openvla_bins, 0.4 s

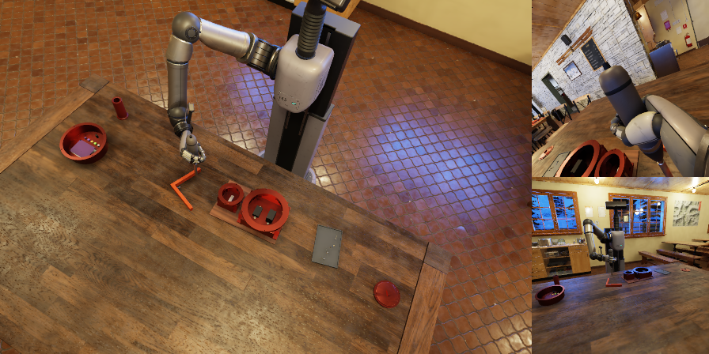R -211 -66 1140, 83 55 -1, -49 72 -50, 0, tips 13 38 101, 17 46 103, 4 40 103, -10 41 100. Base. Camera 1168, 10 -51 -85

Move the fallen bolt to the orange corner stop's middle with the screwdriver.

94 147 116 122 157 174 0 128 128 128 128 128 128 128 128 128 128 128 128 128 128 128
